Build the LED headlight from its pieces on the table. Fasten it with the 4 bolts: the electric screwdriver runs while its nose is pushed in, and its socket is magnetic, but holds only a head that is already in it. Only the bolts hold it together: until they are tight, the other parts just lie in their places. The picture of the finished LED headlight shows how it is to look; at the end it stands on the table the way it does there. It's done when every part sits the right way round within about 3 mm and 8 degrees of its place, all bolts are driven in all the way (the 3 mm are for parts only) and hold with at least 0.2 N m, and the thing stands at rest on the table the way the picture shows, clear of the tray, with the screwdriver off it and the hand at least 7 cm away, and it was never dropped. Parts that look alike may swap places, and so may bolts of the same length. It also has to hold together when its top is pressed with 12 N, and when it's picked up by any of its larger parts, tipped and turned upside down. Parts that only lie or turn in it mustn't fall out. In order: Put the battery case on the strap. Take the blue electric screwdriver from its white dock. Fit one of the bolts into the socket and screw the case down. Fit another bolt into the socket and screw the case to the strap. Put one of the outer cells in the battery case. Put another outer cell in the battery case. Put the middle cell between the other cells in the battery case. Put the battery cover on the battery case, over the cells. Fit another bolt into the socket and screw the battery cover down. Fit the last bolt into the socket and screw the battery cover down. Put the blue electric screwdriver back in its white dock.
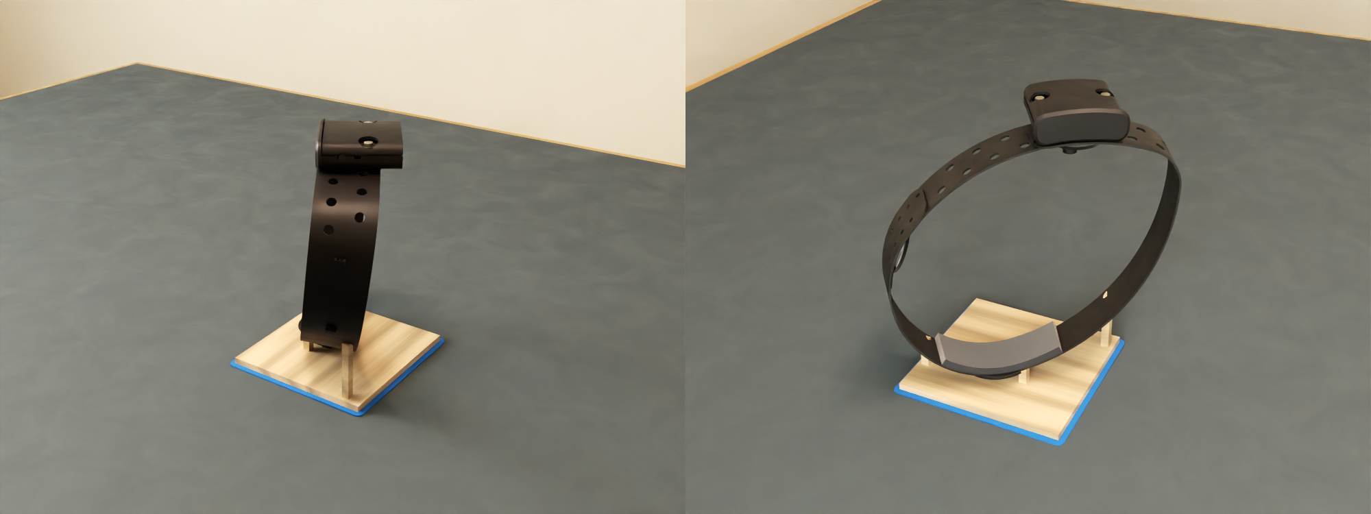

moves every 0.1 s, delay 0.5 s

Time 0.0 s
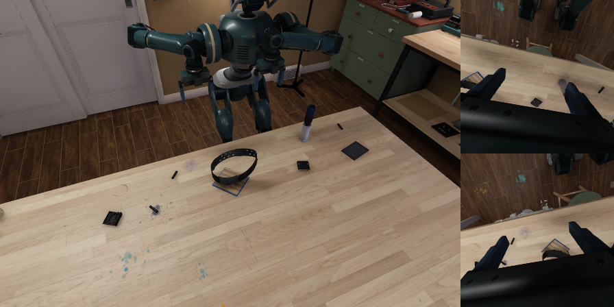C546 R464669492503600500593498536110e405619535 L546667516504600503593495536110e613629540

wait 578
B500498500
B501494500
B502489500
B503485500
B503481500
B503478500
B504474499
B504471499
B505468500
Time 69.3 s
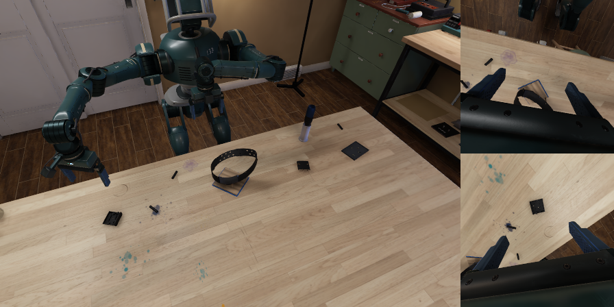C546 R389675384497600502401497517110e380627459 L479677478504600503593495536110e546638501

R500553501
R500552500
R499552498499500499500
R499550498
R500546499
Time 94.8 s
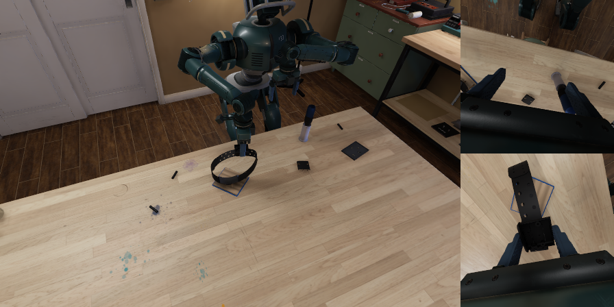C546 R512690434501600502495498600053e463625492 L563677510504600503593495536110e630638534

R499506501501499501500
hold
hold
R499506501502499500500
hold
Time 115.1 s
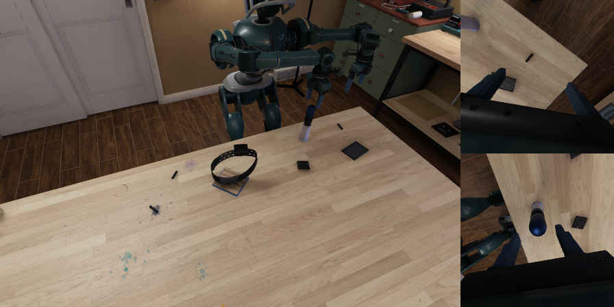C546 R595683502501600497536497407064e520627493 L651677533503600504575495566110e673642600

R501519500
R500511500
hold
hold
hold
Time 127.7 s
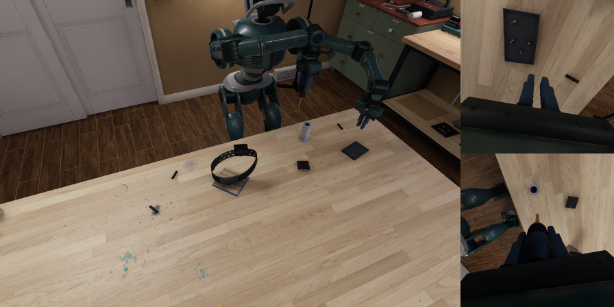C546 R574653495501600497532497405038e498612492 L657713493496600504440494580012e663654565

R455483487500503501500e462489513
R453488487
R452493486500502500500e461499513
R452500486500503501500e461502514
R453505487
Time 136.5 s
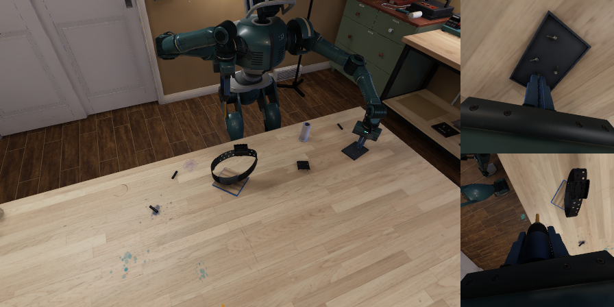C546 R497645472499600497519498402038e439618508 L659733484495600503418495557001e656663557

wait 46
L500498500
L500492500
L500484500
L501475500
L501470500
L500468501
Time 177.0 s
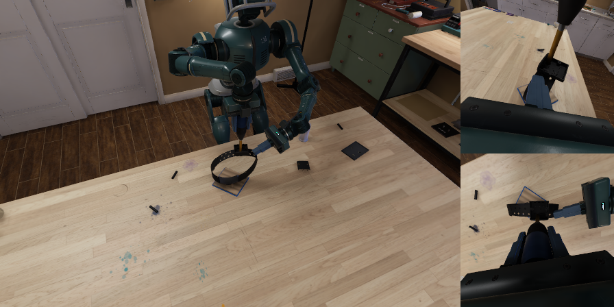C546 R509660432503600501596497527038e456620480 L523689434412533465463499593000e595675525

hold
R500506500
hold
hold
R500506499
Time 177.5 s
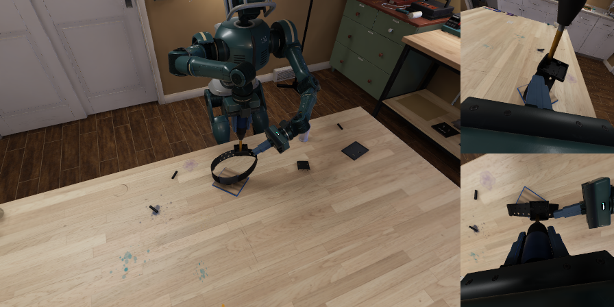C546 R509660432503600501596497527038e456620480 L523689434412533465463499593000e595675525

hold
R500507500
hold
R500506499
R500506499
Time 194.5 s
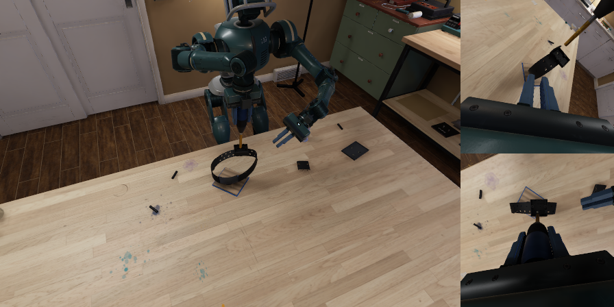C546 R509651432503600501596497527038e459617481 L548686443421547460440457567012e619667535

L535513513525478502500
L535512512524478502500
L535512512523477501500
L534512512521477501500
L533511513520477500500
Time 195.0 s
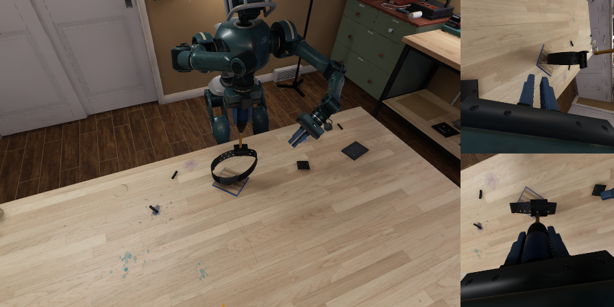C546 R509651432503600501596497527038e459617481 L567693448431562463429431516012e628661541

L533511513519477500500
L531509512518477499500
L532511511518475499500
L534512512517474499500
L536513513516473498500
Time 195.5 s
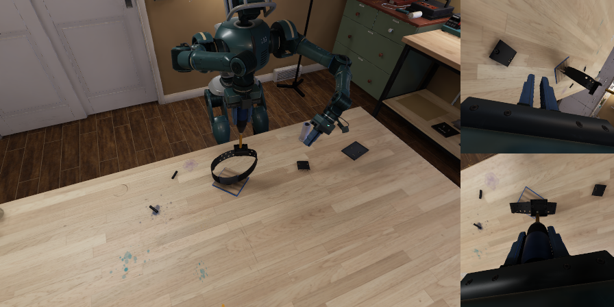C546 R509651432503600501596497527038e459617481 L585700454445576465437435459012e634656546

L536513514516472498500
L536511514515471498500
L536511515514471497500
L536511515513470497500
L535511515512470496500
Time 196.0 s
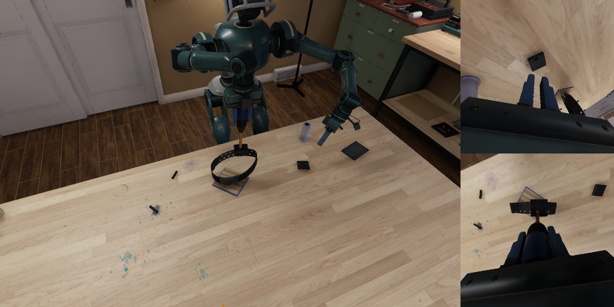C546 R509651432503600501596497527038e459617481 L604706460460587470465456417012e637653550

L535510514511470495500
L536510513510470495500e502493502
Re500499500 L536511514510469495500
L535510513510469494500
L533510513509470494500
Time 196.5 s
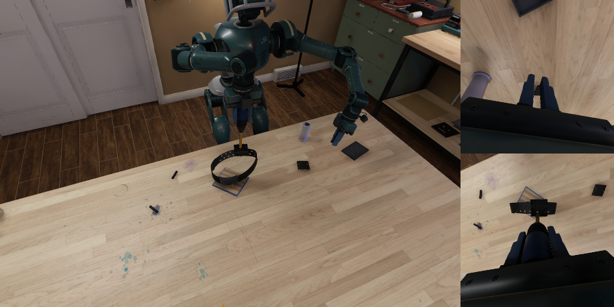C546 R509651432503600501596497527038e459617481 L624713468479595478514480403012e640650554

L533514514509471494500
L525518510507479496500
L514523506504488498500
L505518502501495499500
L502508501
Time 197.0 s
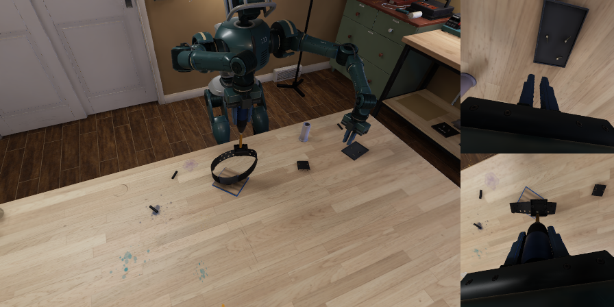C546 R509651432503600501596497527038e459616481 L643718475498599490563493423012e640648553

hold
hold
hold
hold
hold
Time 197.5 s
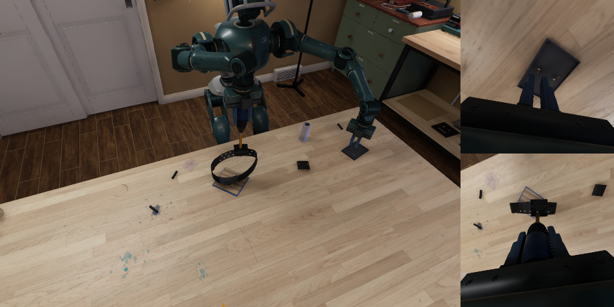C546 R509651432503600501596497527038e459616481 L652727480504600498582495442012e638652551

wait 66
L500500500500500500503
L500504500
L500511500500500500495
L500512500
hold
L501501500
hold
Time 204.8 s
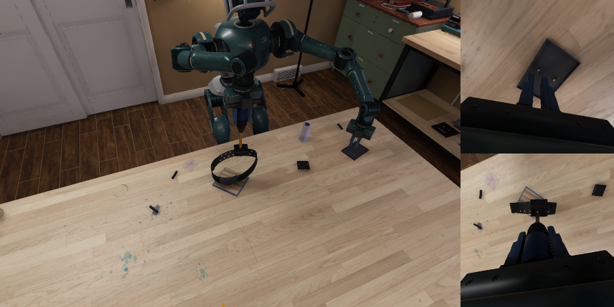C546 R509651432503600501596497527038e459616481 L652727480505600498581495442015e638652551

L500500500
hold
hold
hold
hold
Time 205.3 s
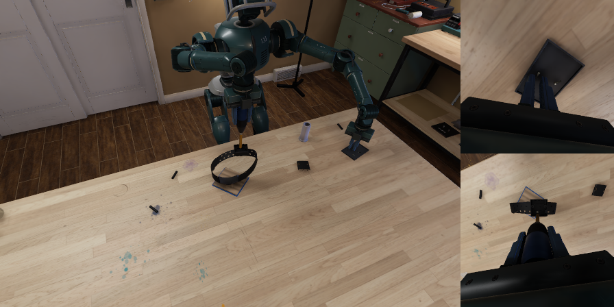C546 R509651432503600501596497527038e459616481 L652731480505600498581495442010e637653550

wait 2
L500501500
L501503500
L500504500
L500503500
L500502500
L500503501
L500503500
L501502500
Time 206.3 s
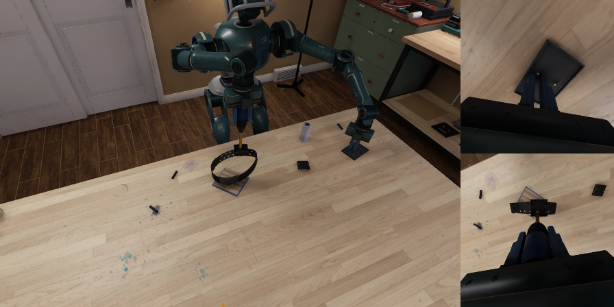C546 R509651432503600501596497527038e459616481 L652732479505600498581495442010e637654550

L500500500
hold
hold
hold
hold
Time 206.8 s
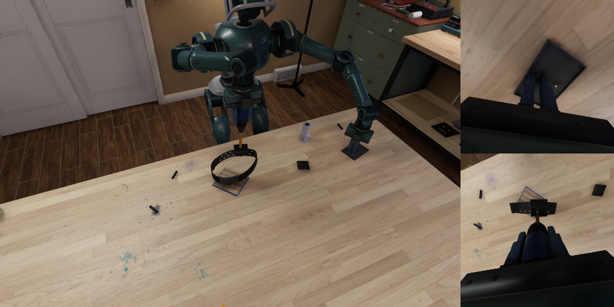C546 R509651432503600501596497527038e459616481 L652733479505600498581495442010e637655550

hold
hold
L501500500500500500497
hold
hold
L500500500500500500497
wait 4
L500500501500500500505
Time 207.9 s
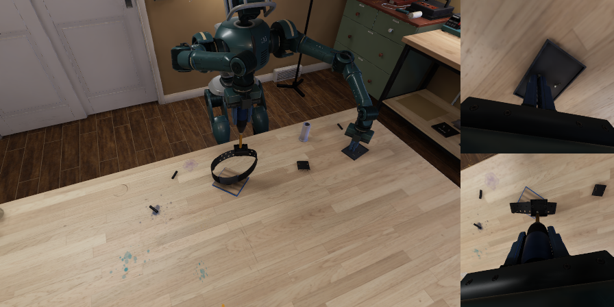C546 R509651432503600501596497527038e459616481 L652733479505600498581495442002e637655550

hold
hold
L500500500
hold
hold
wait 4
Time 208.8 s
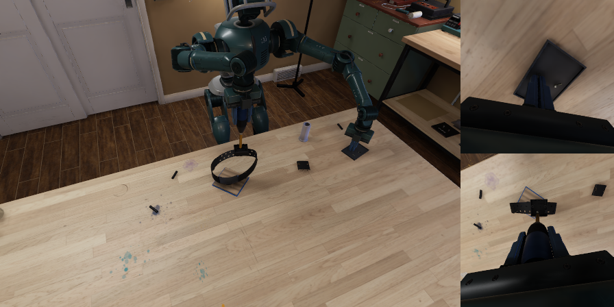C546 R509651432503600501596497527038e459616481 L652733480505600498581495442002e637655550

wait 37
R500493500 L500497500
R500484500 L500491500
R500477500 L500482499
R500475501 L500474499
R500480501 L499470500
R500490501 L499469501
L500476501
L500488500
hold
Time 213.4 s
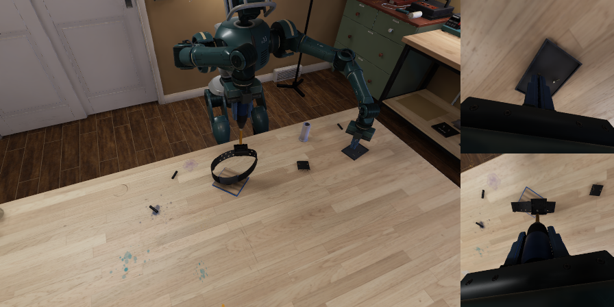C546 R509643432503600501596497527038e462613482 L652726479505600498581495442002e638651551

hold
R500498500
hold
hold
hold
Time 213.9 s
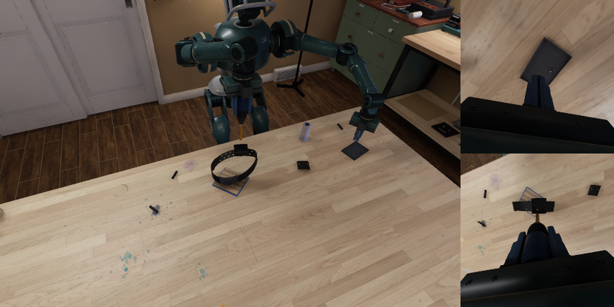C546 R509641432503600501596497527038e463612483 L652716479505600498581495442002e639647553

B500498500
B500493500
B500487500
B500481500
B500477500
B500473500
B500469501
B500466501
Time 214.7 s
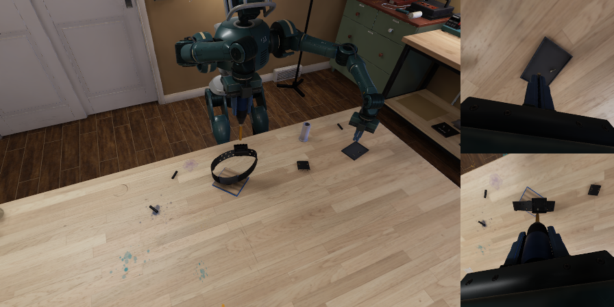C546 R507641432503600501596497527038e461612482 L651717479504600498581495442002e637647552

B500464500
B500463500
B500463500
B500463501
B500464500
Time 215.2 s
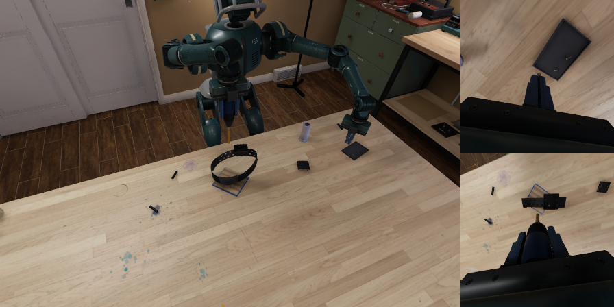C546 R494641426503600501596497527038e447612476 L638717474504600498581495442002e623647546

B500466500
B500470500
B500473501
B500478501
B500482500
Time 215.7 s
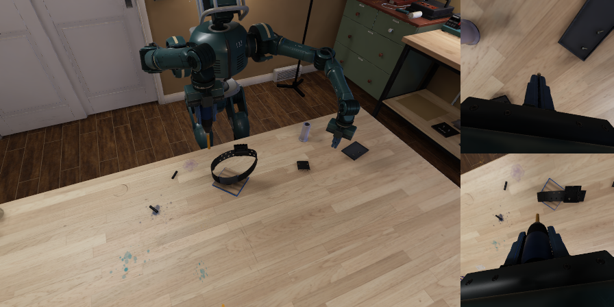C546 R476641419503600501596497527038e429612469 L620717467505600498581495442002e605647539

B500488500
B500493500
hold
hold
hold
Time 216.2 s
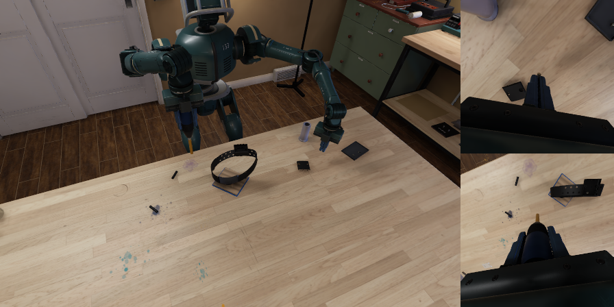C546 R463641414503600501596497527038e417612464 L606716462505600498582495442002e592647534

hold
hold
hold
hold
hold
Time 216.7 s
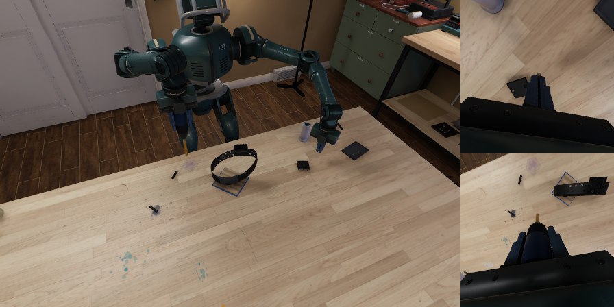C546 R461641413503600501596497527038e415612463 L604717461505600498582495442002e591647534

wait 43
R506499507 L495498500498506501500
R517500518500501500500 L488496501495515503500
R526500528 L481494501492523505500
R530500534500501500500e502490505 L478493501490527506500
R531500535500502500500 L476493501489529506500
R532500536 L475493502489529506500
R533501536500501500500 L475493503490529506500
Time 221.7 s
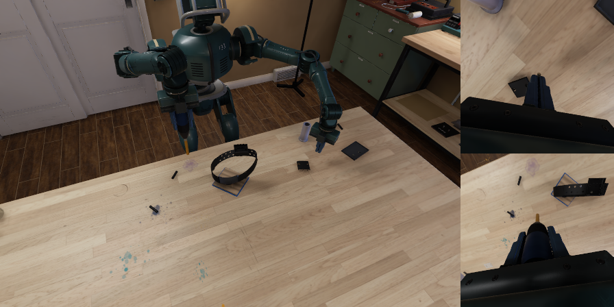C546 R464641416503600501596497527038e415612463 L602716461503600495575495435002e592647536

R532502536500502500500e513492504 L475492503489529506500
R533501536 L475493502488529505500
R533500536 L475493502488529505500
R533500536500501500500 L476492502487528504500
R534501537500502499500 L475492503485528503500
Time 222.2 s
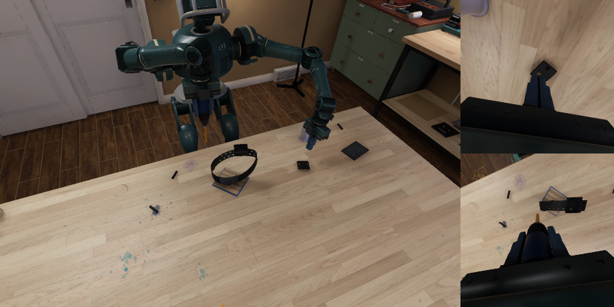C546 R480642434502600500597498525038e418608465 L589712461485597479534485407002e597648546

R534501539500502499500e525492509 L475491503484527502500
R533500539500502500500 L475492503483527502500
R527503532 L476491503482526502500
R519509522 L476492504481525502500
R510510511 L477492503481523501500
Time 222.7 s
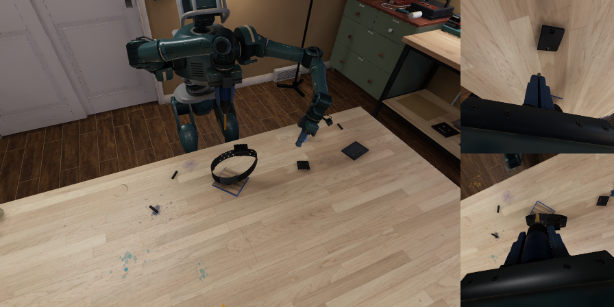C546 R498643454503600500598497522038e428605468 L575708461464589470486463408002e599650552

L478493502482521500500
L478493502481520500500
L477493503479521500500
R500499501 L476492503477521500500
R500499501500501500500 L475490503476521499500e500506506
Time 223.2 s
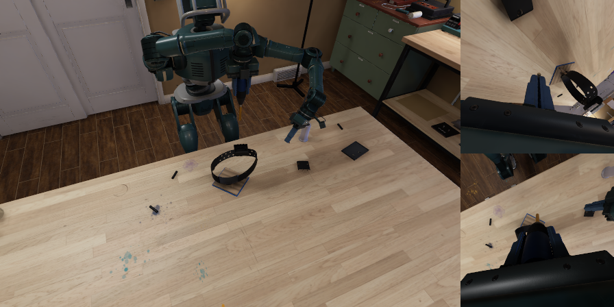C546 R510647468503600500598498520038e438604471 L561703463447576463451437440002e600654557

L475490502475520498500
L476490502475519498500
L476491503474518498500
L476490503473517497500
L476491503472515497500
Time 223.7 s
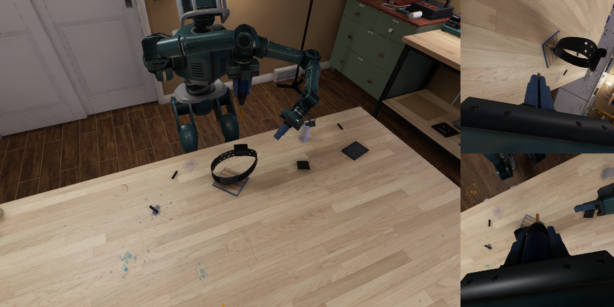C546 R510647468503600500598497520038e438604471 L548698465433562459436424490002e600658561

L476490503472514497500
L476491503472513497500
L476490503471513497500
L477491503471513497500
L478491504471513497500
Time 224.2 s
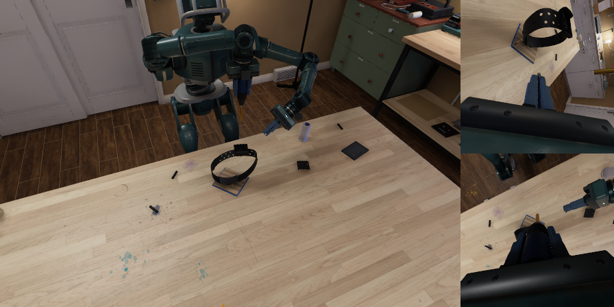C546 R510647468503600500598497519038e438604471 L535693468422545457438436545002e599664564

L477490503473512498500
L475489501475510498500
L476487498482507498500
L478486495490504499500e496503484
L485489494496502500500
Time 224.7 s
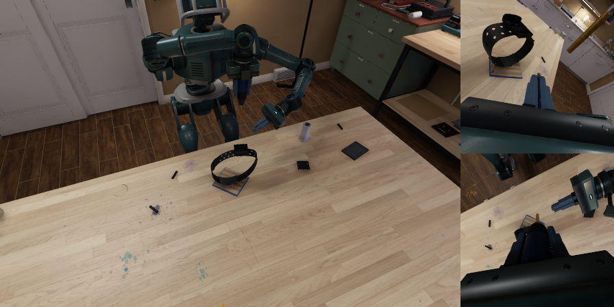C546 R510647468503600500598497519038e438604471 L523689470414527458451474583002e596674565

L493495497
hold
hold
L500500500
hold
